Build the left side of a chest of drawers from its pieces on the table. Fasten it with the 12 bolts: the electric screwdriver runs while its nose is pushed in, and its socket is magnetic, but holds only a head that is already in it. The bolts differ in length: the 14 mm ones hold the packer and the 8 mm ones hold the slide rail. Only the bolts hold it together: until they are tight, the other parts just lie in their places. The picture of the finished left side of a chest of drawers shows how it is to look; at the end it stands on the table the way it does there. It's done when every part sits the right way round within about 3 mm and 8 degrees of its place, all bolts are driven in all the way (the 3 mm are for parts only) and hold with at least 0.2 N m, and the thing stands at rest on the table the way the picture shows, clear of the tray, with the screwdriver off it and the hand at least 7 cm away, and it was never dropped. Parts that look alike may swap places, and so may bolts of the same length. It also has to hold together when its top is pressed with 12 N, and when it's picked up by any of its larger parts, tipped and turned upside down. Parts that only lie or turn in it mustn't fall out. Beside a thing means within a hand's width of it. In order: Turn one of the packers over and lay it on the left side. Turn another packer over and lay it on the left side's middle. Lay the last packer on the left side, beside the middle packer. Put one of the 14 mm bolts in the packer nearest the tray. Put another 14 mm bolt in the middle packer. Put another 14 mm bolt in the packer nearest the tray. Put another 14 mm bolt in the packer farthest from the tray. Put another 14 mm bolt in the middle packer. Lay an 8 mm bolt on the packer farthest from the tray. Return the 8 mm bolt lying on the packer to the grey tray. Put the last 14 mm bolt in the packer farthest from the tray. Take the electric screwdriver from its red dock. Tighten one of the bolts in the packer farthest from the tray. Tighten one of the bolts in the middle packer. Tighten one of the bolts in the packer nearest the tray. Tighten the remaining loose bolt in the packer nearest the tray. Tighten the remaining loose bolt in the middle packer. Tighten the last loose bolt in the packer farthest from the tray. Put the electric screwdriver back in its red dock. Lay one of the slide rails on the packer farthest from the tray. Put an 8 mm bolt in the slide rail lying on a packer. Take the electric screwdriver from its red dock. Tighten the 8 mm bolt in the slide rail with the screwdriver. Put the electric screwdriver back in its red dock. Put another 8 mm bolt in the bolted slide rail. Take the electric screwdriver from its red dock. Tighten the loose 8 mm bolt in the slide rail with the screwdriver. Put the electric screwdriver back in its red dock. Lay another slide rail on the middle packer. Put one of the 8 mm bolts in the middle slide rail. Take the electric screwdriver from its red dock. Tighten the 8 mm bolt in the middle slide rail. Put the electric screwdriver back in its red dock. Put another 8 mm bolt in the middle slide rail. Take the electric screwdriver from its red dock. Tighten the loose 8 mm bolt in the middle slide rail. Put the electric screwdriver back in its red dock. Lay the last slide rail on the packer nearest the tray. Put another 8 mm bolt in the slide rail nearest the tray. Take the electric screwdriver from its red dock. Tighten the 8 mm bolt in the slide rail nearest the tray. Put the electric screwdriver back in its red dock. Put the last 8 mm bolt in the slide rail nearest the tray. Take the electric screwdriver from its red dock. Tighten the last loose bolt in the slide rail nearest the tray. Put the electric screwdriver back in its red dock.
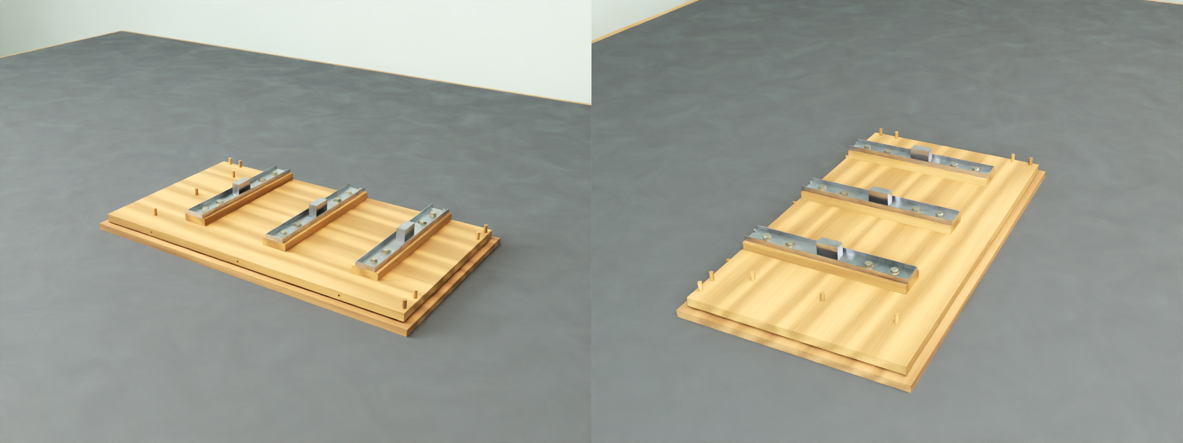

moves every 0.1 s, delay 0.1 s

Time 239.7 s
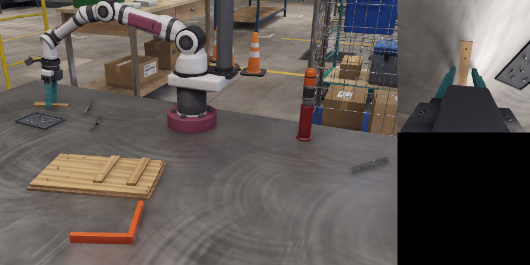C524 R358640626487599502488500401026

hold
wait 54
R500499500
R500492500
R501482498
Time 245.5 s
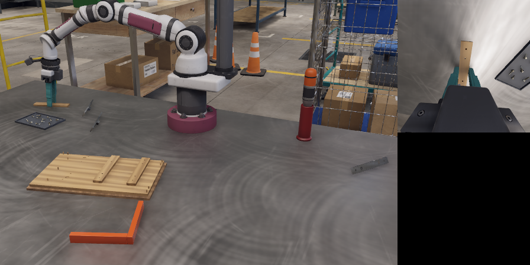C524 R358639626486599502487500401022

R503472491500497500500
R507467483500494499500
R513470471500491499500
R518478459500489498500
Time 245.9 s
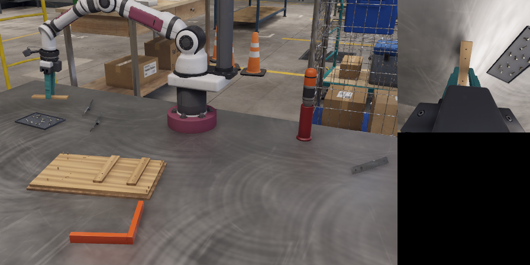C524 R360627621486599502493501400022

R521486454500487498500
R521491454500486498500
R521495453499485497500
R521498452499484497500
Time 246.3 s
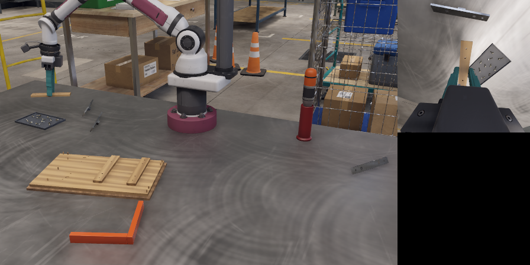C524 R369622599488599500516502401022

R522497451499483498500
R522496451499482498500
R523497451499482498500
R525499451499482499500
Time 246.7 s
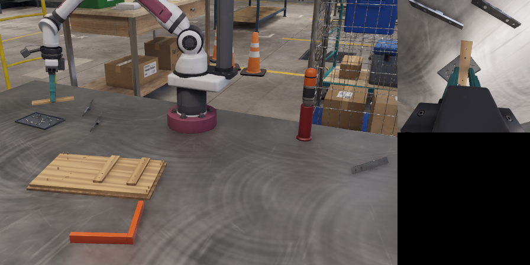C524 R377620581490599497538502407022

R524501451499482499500
R521501451499481498500
R521500452499481499500
R523498453499481499500
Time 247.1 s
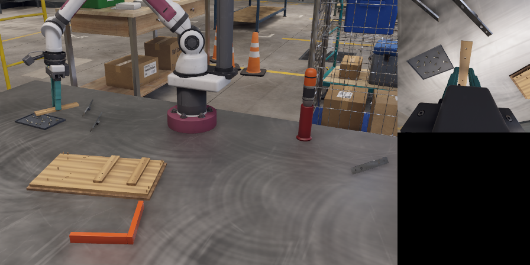C524 R387620560492600495561501421022

R524497453498482499500
R524497451498482499500
R523497450498482499500
R522498450498482499500
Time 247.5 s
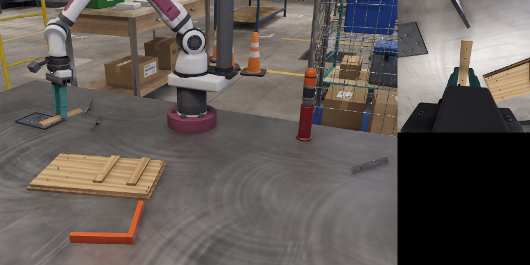C524 R397619540493599492580501440022

R522500450498483500500
R522502450498484500500
R521503451498485500500
R520505452498485500500
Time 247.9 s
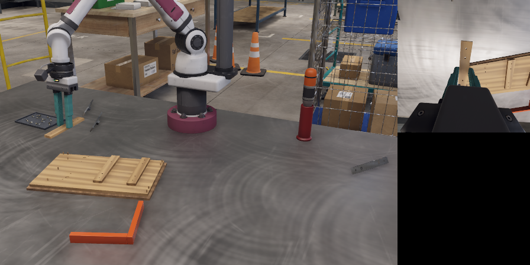C524 R406619518495599490592500461022

R520509454498486500500
R519514458498488500500
R515521468498490500500
R511527479498493500500
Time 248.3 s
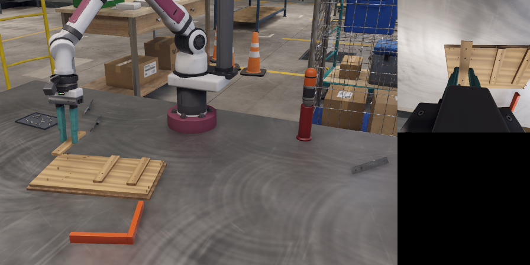C524 R415625499497599488598500481022

R506524489
R503517496
R501511499
R500507499
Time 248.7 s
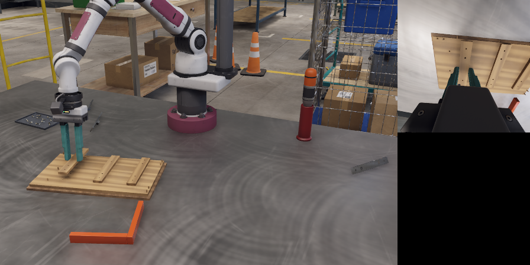C524 R417633496498599487599500484022

hold
R500501500
hold
hold
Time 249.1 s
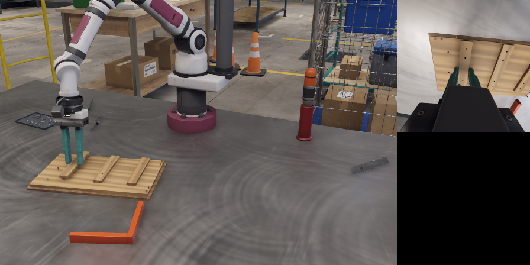C524 R417634496498599487599500484022

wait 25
R500500500500499500500
R501500499
R501501499
R501502499
hold
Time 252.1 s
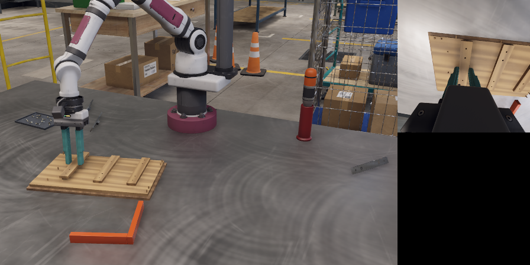C524 R417635496498599487599500485022

R501501500
hold
R500502501
R500502500
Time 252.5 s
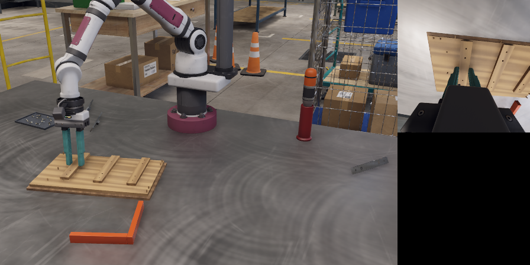C524 R417635496498599487599500485022

R500502499
R500502500
R500502500
hold
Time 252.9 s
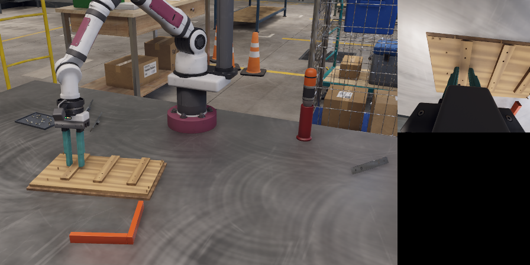C524 R417636496498599487599500485022

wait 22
R500501500500500500515
R500501500500500500511
hold
R500500500
hold
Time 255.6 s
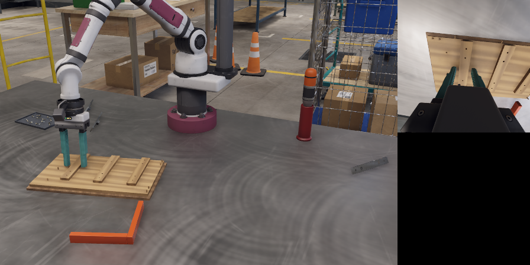C524 R417636496498599487599500485033

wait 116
R500499500
R500492500
R500484500500500500476
R495475506500502500500
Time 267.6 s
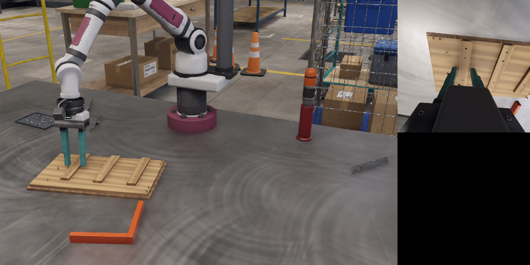C524 R417633496498599487599500485033

R488469516501505499500
R481473528501508498500
R476481537502511498500
R472489543502513498500
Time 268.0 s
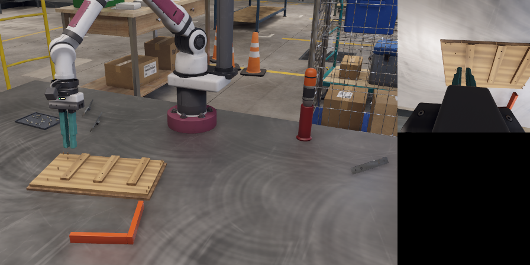C524 R411622504498599487597499476009

R470494546503513497500
R470497547503514497500
R470499546503515498500
R469499546504516498500
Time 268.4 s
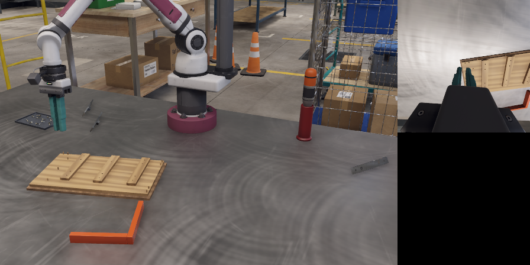C524 R397619526500600490589495454009

R467497546504516498500
R468497546504516499500
R470498547504517499500
R471500546504517499500
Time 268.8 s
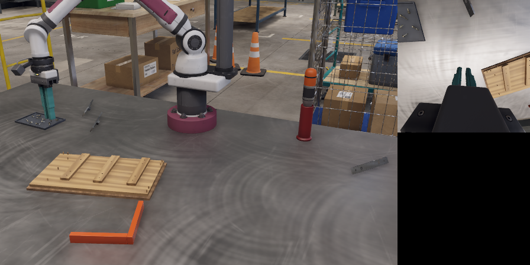C524 R386618543502600494577495437009

R469501546504516499500
R469502547504516499500
R470503548504516500500
R470506547504515500500
